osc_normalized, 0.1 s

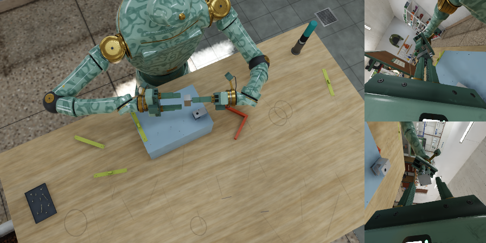R 449 -95 293, 39 92 5, -38 11 92, 52. L 474 -33 294, -39 -92 -6, -33 19 -92, 7. Base. Camera 862 -271 1384, -29 13 -95, 43 90 0

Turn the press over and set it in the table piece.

[0.015, 0.034, 0.005, 0.004, 0.006, 0.007, 0.05, 0.000, 0.000, 0.000, 0.000, 0.000, 0.000, 1.00, 0.000, 0.000, 0.000]
